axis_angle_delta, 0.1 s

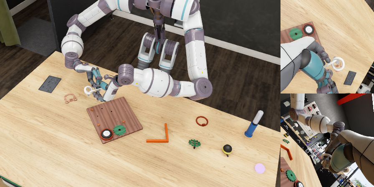R 593 -116 990, 50 67 -55, -5 65 76, 9, tips 23 45 152, 30 72 154, 6 76 154. L 638 -93 1017, -23 -90 -38, -43 -26 86, 24, tips 21 -36 153, 30 -80 155, 6 -81 154. Base. Camera 1550 543 2149, -64 -26 -72, -43 90 5

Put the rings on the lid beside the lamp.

right position: 0.0 0.0 0.0; gripper: 0.0; thumb: 0.1 1.1 -0.4; index: -0.1 -0.6 -0.2; middle: 0.0 -0.5 -0.2
left position: 0.0 0.0 0.0; rotation: -0.69 -0.54 -0.49 0.1; gripper: 2.2; thumb: 0.0 -0.2 0.0; index: 0.0 0.2 0.0; middle: 0.0 0.1 0.0
base: 0.0 0.0 0.0
